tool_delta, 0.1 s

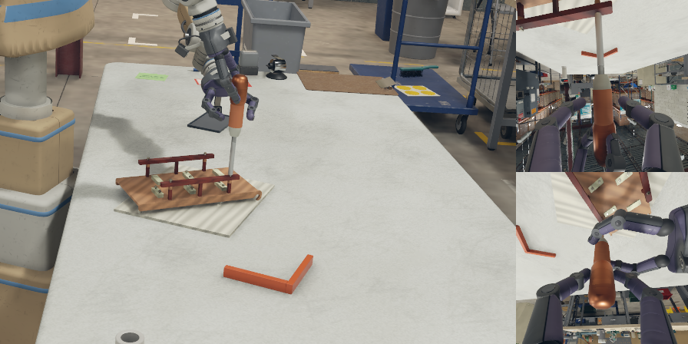R 3 486 1701, 44 90 -4, 13 -2 99, 29, tips 0 -23 145, 0 22 145. L 2 535 1706, 30 31 -90, 95 0 32, 48, tips 0 33 146, 0 -32 147. Base. Camera 739, 3 36 93, 100 -9 0

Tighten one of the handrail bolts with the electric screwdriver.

R500500501500500500485t500523490i500468486 L500501500500500500499t500500500i500500500 B500500500
